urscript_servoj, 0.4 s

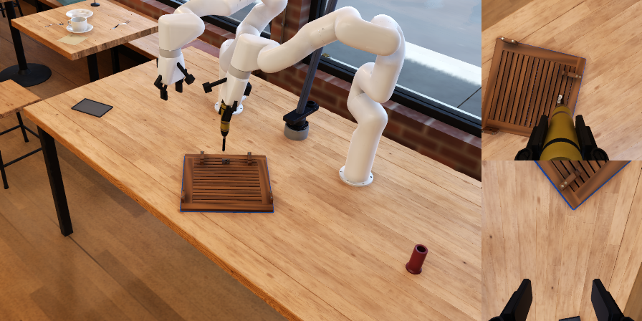R joints -47 -34 45 138 25 69 -112, 411 -300 230, 0 0 -100, 100 9 0, 70. L joints 33 -5 19 125 -4 46 -158, 375 -56 238, 20 -15 -97, -53 -85 2, 33. Camera 1456 942 1137, -61 -52 -60, -68 73 6
servoj([-0.8288, -0.5898, 0.7841, 2.4083, 0.4327, 1.2061, -1.9552]) # right
rq_move(54) # right
servoj([0.5807, -0.0803, 0.3231, 2.1755, -0.0622, 0.7995, -2.7501]) # left
rq_move(160) # left

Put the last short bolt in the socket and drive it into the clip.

servoj([0.5823, -0.0492, 0.3282, 2.2240, -0.1014, 0.7320, -2.7699]) # left
rq_move(255) # left
